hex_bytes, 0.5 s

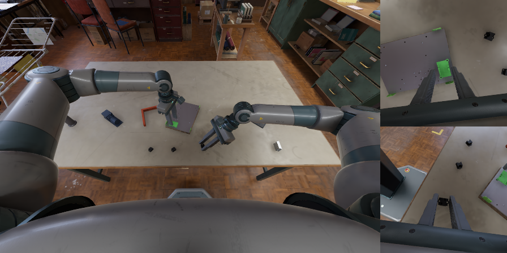R 66 599 276, -55 81 -17, -28 1 96, 28. L -100 592 435, 4 100 -1, -40 1 -92, 42. Base. Head -1 56. Camera 654, 0 84 55, 100 0 0

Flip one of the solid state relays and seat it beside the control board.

91B8C870A78694FC39CA98687A55358A2A79BC3AF6800800800800800
